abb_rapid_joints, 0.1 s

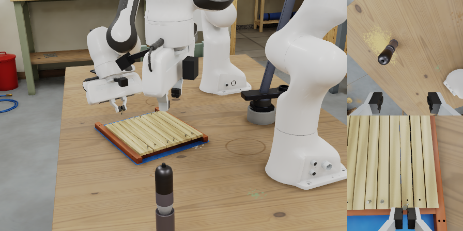R joints -2 29 32 129 40 29 -119, 498 -42 78, -20 51 -83, 94 33 -2, 6. L joints -7 -23 -17 142 -8 61 -50, 438 542 330, 0 0 -100, -50 -86 0, 60. Camera 586 1299 625, -18 -90 -40, -98 21 -2
T_ROB_R: MoveAbsJ [-1.9,29.5,32.3,128.7,40.2,28.6,-118.5], vmax, fine, tool0;
T_ROB_R: g_MoveTo 5.9;
T_ROB_L: MoveAbsJ [-7.4,-23.1,-17.2,142.0,-7.5,60.6,-49.6], vmax, fine, tool0;
T_ROB_L: g_MoveTo 59.6;

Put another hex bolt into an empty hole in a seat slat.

T_ROB_R: MoveAbsJ [-2.4,31.4,33.1,128.2,40.5,27.1,-121.5], vmax, fine, tool0;
T_ROB_R: g_MoveTo 0.0;
T_ROB_L: MoveAbsJ [-7.4,-23.1,-17.3,142.0,-7.5,60.6,-49.6], vmax, fine, tool0;
